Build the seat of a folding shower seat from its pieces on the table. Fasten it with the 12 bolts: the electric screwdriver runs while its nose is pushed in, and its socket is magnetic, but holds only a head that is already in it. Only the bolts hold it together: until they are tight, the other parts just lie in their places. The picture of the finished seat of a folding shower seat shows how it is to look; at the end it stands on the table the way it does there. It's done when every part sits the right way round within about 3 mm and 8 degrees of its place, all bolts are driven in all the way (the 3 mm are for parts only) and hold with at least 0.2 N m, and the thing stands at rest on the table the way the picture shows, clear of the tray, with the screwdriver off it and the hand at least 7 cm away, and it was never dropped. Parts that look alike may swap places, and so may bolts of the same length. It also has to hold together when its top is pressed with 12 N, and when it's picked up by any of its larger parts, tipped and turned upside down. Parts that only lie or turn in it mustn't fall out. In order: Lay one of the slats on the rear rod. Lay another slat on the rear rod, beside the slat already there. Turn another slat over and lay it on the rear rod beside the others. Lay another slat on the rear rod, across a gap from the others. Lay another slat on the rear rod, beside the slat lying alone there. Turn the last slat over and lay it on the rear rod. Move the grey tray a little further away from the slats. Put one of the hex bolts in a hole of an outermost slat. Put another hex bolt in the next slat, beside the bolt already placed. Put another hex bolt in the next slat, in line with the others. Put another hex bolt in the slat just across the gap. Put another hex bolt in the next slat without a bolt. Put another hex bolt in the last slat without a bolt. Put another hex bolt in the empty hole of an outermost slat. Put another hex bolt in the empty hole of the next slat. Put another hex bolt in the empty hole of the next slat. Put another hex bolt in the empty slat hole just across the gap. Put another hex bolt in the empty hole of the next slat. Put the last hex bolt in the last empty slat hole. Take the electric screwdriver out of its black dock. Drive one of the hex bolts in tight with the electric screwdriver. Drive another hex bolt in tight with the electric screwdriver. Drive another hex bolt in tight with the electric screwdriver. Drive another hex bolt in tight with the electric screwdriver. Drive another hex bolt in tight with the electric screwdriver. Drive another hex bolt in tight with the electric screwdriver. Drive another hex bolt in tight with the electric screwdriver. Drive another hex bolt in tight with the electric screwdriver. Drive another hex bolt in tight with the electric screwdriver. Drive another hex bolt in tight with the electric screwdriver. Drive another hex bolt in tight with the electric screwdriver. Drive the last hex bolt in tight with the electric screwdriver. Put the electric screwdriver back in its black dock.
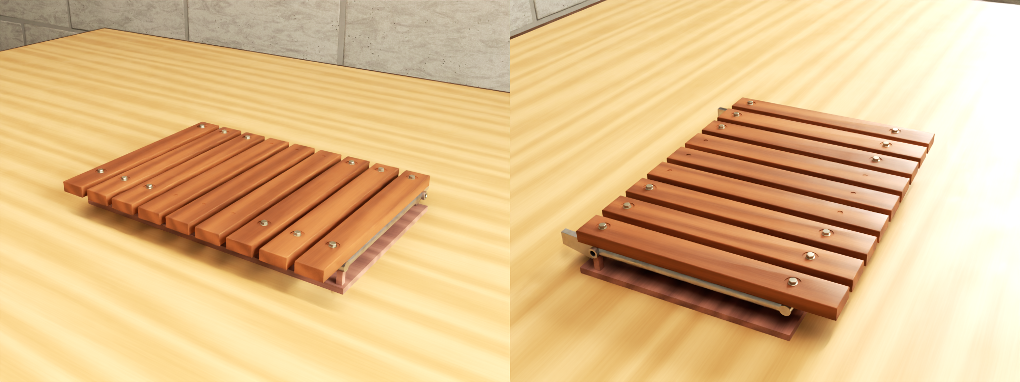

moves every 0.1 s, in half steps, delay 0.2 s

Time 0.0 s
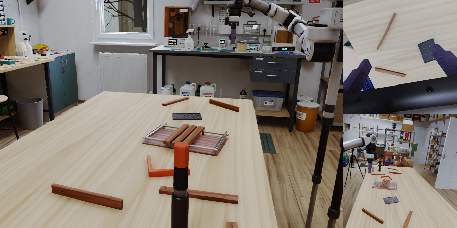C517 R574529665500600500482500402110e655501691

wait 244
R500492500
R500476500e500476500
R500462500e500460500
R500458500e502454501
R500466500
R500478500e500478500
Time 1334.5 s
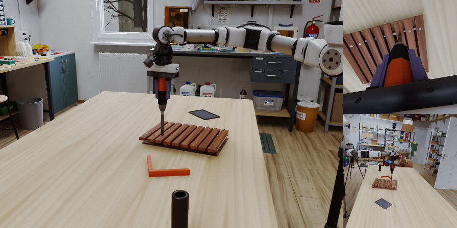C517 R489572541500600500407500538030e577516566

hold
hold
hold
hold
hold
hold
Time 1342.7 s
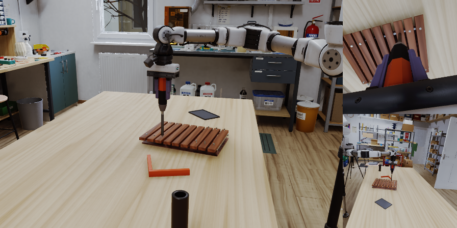C517 R489572541500600500407500538030e577516566

hold
hold
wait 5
R502500501
hold
R502500504
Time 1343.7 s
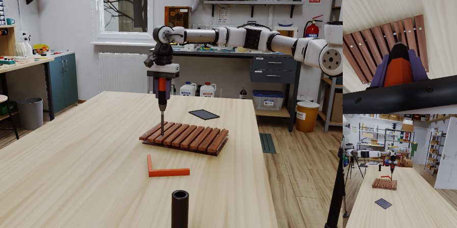C517 R489572541500600500407500538030e577516566

R501498506
R498498506
R495498504
R494498498
R495498496
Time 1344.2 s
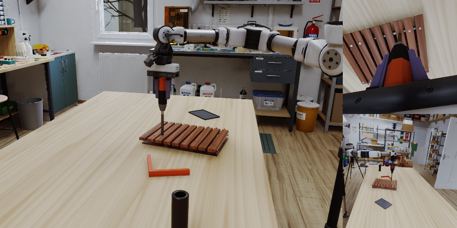C517 R489572542500600499407501538030e577517565

R496498495
R500498493
R503498492
R506498495
R508498499
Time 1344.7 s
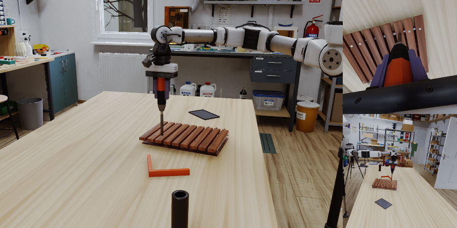C517 R489572541501600501407500538030e576516565

R508498503
R504498505
R499498504
hold
R497498498
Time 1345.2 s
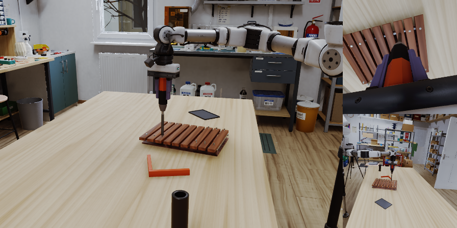C517 R489572541500600499407500538030e577516566

R498498496
R501500496
hold
R504500498
hold
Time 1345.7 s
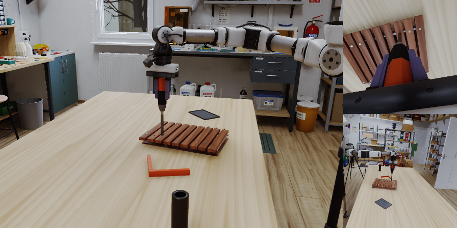C517 R489572541500600500407500538030e576516565

R503500500
hold
hold
hold
hold
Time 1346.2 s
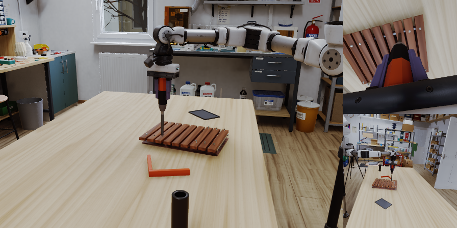C517 R489572541499600500407499538030e577516566

hold
hold
hold
hold
hold
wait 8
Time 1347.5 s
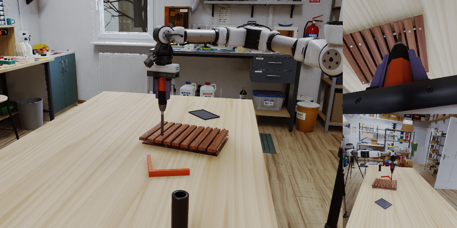C517 R489572541499600500407499538030e577516566

hold
hold
hold
hold
hold
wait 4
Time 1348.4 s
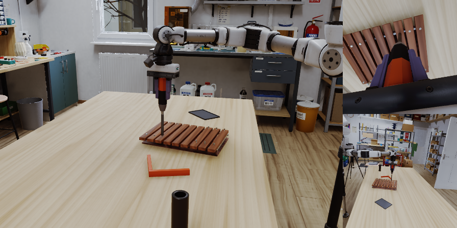C517 R489572541499600500407499538030e577516566

hold
hold
hold
hold
hold
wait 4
